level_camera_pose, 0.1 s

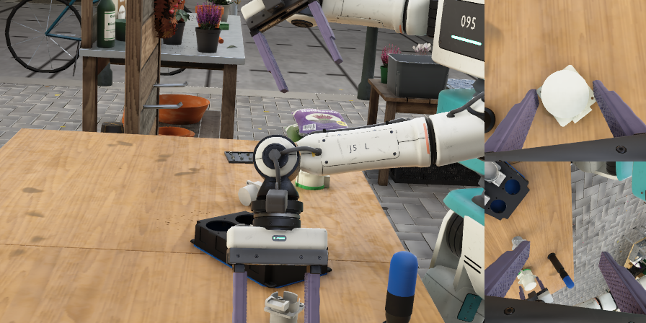R 133 235 1438, 42 77 -49, 81 -55 -17, 100. L 74 529 941, 3 91 -42, -100 0 -8, 79. Base. Camera 1363, 2 27 96, 100 -6 0
R533559610542577451581445483100 L518632485503591458400500492079 B500500500

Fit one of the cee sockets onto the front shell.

L518633485503591458400500492079
